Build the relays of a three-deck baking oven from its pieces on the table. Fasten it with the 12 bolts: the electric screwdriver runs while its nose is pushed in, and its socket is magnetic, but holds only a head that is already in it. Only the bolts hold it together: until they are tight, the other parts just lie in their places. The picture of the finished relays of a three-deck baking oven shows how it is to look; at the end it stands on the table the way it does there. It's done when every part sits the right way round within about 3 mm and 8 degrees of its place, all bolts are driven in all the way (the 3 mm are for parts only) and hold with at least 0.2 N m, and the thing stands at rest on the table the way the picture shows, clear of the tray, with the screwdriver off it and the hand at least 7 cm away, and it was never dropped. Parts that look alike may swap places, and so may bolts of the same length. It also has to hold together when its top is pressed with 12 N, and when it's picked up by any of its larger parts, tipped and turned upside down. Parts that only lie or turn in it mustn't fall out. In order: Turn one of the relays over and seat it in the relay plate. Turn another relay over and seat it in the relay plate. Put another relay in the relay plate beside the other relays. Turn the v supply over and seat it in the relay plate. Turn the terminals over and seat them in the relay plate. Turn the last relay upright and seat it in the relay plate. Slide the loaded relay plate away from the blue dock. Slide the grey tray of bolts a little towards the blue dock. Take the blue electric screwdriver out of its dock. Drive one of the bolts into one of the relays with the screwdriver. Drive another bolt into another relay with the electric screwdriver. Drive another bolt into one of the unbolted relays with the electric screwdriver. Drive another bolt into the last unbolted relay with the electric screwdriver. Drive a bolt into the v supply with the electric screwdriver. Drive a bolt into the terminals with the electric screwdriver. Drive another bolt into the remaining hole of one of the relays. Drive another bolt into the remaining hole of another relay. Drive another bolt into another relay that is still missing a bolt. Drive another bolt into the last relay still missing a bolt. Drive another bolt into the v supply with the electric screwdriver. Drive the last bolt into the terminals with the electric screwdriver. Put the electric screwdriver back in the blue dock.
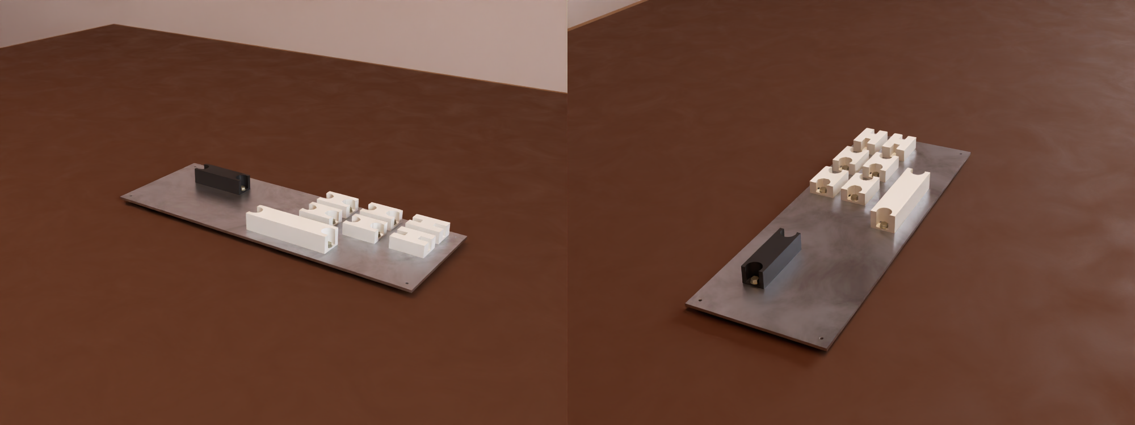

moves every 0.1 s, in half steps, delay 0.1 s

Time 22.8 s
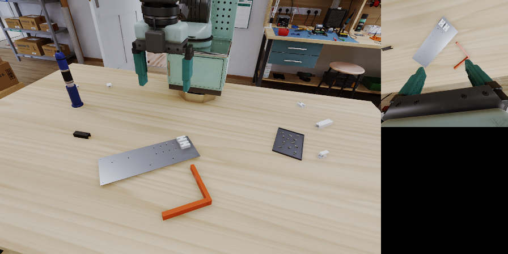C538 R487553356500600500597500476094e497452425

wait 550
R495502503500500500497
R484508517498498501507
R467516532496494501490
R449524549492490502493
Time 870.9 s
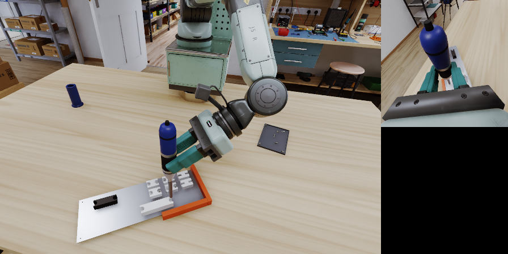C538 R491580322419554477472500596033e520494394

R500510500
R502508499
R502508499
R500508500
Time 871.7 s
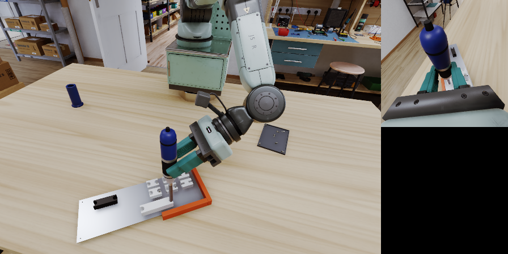C538 R491584322419554477472500596033e521497393

R502504501
R502504501
R500506500
R498508501
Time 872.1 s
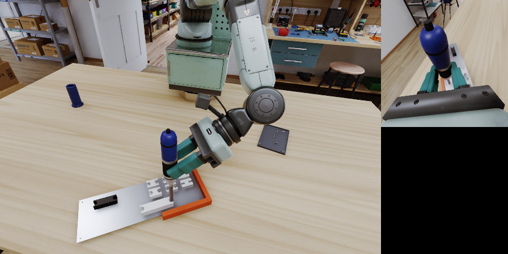C538 R491585322419554477472500596033e521497393

R498510501
hold
R498508501
hold
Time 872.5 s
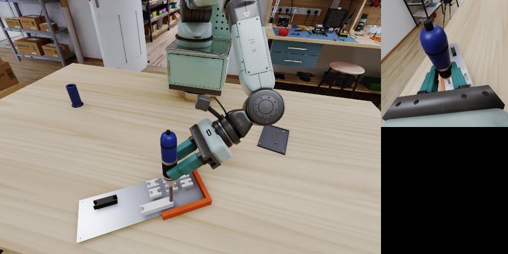C538 R491585322419554477472500596033e521498392

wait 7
R500500500
R500502500
R500504500
R502506499
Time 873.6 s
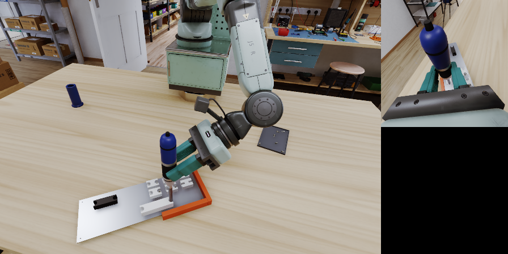C538 R491586322419554477472500596033e521499392

R500508500
R500508500
R500508500
hold
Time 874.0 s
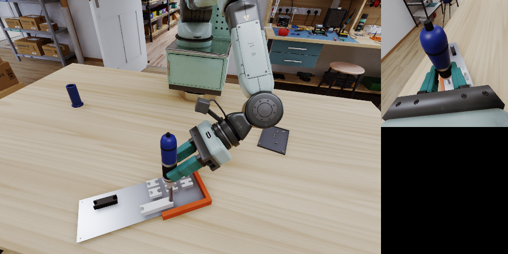C538 R491587322419554477472500596033e521499392

hold
hold
hold
R500508500
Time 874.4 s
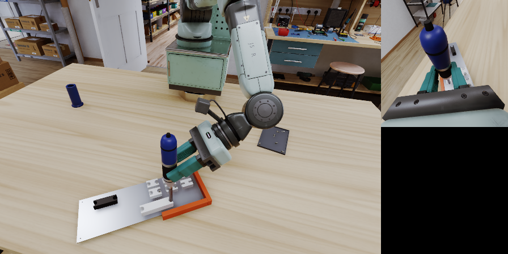C538 R491587322419554477473500596033e521499392

hold
hold
hold
hold
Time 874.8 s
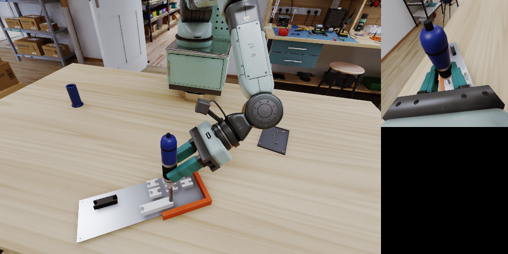C538 R491587322419554477472500596033e521499392

hold
R500508500
hold
hold
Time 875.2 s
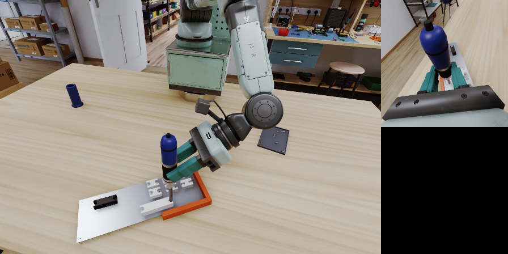C538 R491587322419554477472500596033e521500392

hold
hold
hold
hold
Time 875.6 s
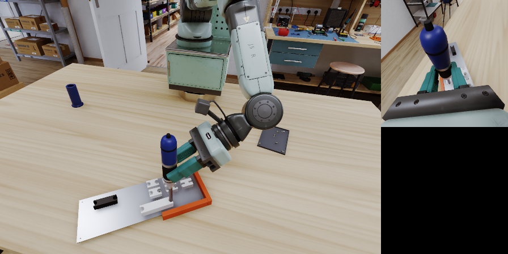C538 R491588322419554477472500596033e521500392

R499508498
hold
hold
hold
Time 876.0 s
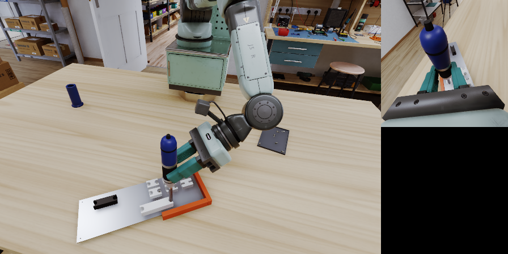C538 R491588322419554477473499596033e521500392

hold
R500508500
hold
R500506500
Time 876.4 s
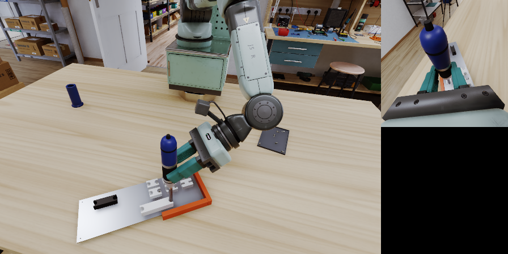C538 R491588322419554477473499596033e521500392

hold
hold
hold
hold
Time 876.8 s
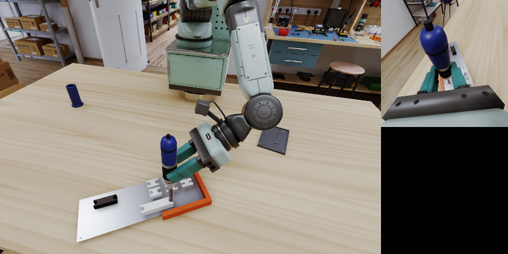C538 R491588322419554477473500596033e521500392

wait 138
R502504501496498501500
R507496502495498505500
R516496506493500512500
R527500509489500522500e537530498
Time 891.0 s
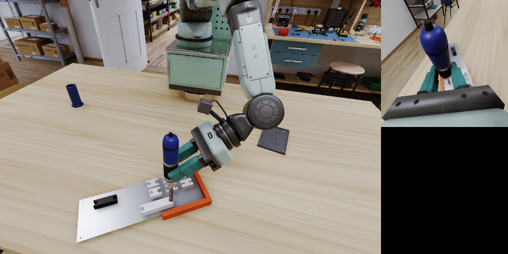C538 R492587322418551476472501596033e522500392

R537502513487500530500
R539504514486500533500
R539506514486500533500
R537510515486500533500
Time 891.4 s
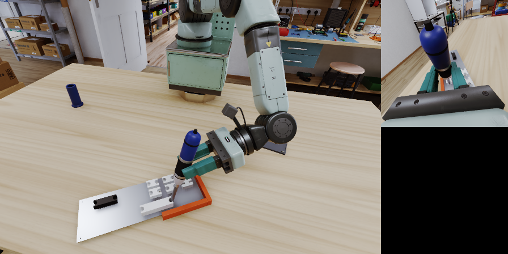C538 R499588325408528472472503596033e533509392

R534508512487500528500
R529502509492500523500
R524488506495500514500
R525470508498498507500
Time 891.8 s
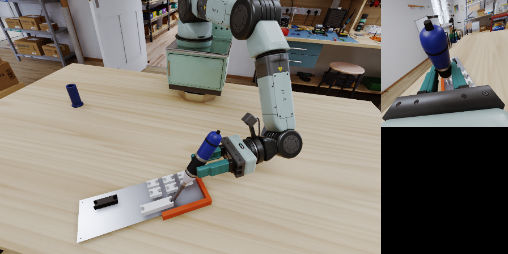C538 R506589328405508471471505596033e543522394

R523464500499494496500
R515472486500486484500
R508482475502480475500
R509486471503478472500
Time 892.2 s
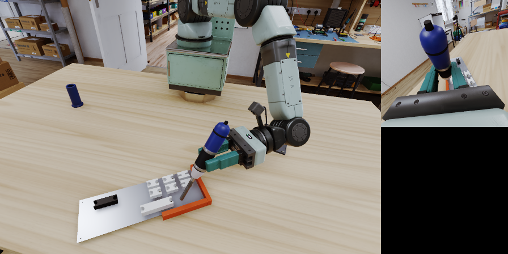C538 R510583326408514463464508593033e545515396

R512490474507478471500
R515492477507478471500
R518492481507478471500
R522496488509480471500
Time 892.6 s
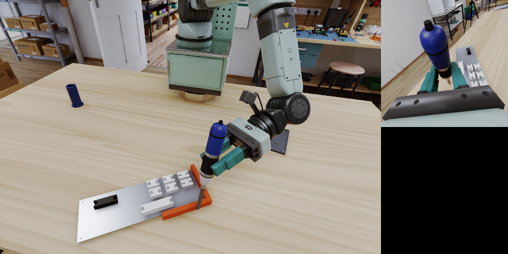C538 R513581321421535450451513586033e539499397

R523496494508482469500
R529500499510482468500
R530504504511484470500
R532504510511484470500
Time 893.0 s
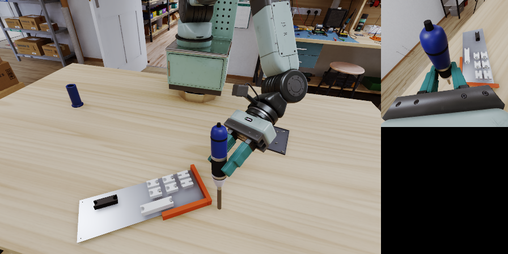C538 R518581320439555443443520580033e532487400

R536506517512484468500
R535510522515486469500e457466509
R538512527515488469500
R540514533515488469500
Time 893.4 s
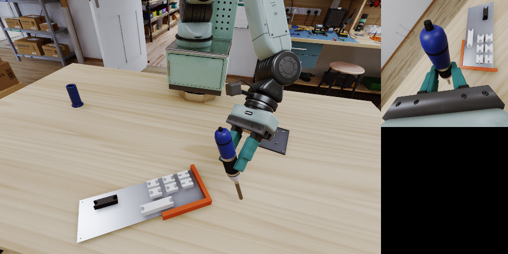C538 R526584324460573444440526576033e524479402

R542516541516488469500
R540518543517488471500
R542520547518490468500
R541522553519490470500
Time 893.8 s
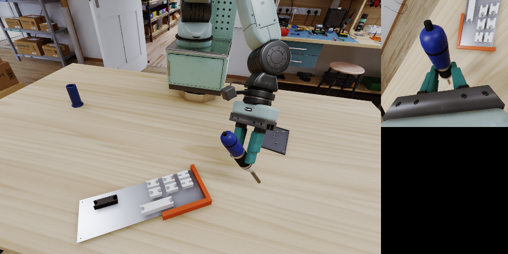C538 R535588332484586451440530574033e517474404

R540524558521490472500
R539528562521492472500
R538530564521492472500
R539532568523492471500
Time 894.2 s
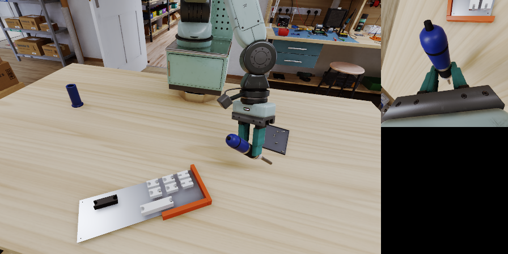C538 R544594345507594465442532575033e508474403

R536534571523494471500
R535536576524494473500
R532536566521494478500
R524540550518494483500
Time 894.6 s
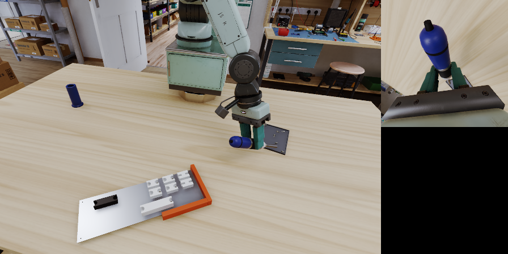C538 R552601361528595483444530577033e496480400

R515532531511496489500
R506516513
hold
R500498500
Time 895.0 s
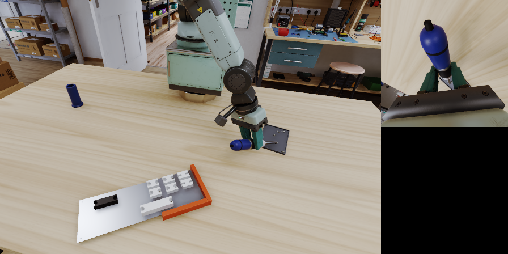C538 R554607366534593490445529578033e490488397

hold
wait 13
R500498500499500498500
hold
hold
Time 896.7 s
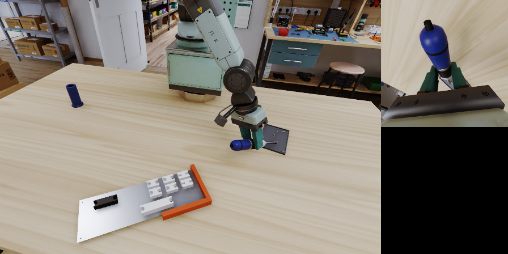C538 R554607366535593490445529578033e490488397

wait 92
R501504498500494500500
R503508495500488500500
R501510496500492500500
R501510498500496500500
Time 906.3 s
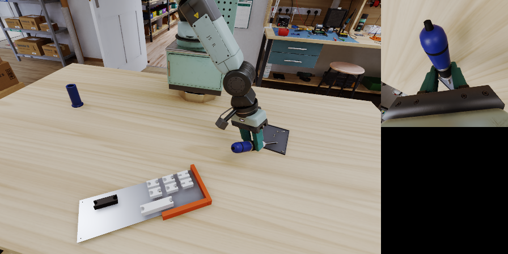C538 R555609366535593492441529575033e487491396

R504510501
R504508501
R502504501
R501502502
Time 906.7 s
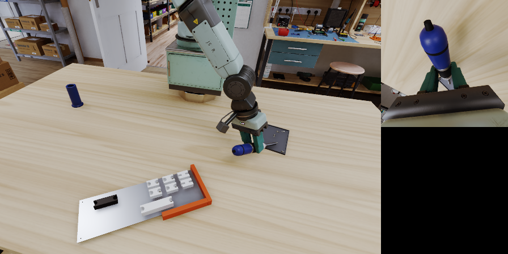C538 R556611366536593493440529575033e487494395

R502502501
R502502501
R502500501
R504500501
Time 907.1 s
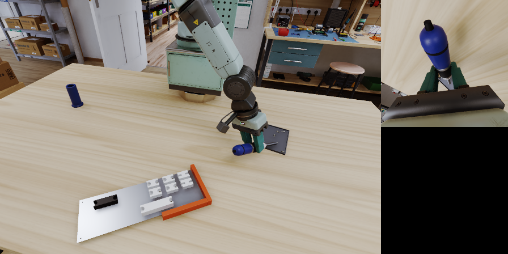C538 R556611367537593493441529575033e487494395

R507500502
R507500504
R508500506
R510502506
